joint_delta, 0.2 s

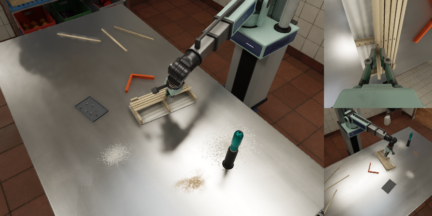R joints -17 86 96 101 -18 -95 -156, 662 117 71, -5 -35 -93, -11 -93 36, 11. Torso joints 605. Base. Camera 1202 821 987, -38 -54 -75, -82 58 0

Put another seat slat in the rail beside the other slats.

R500498500500501503501496
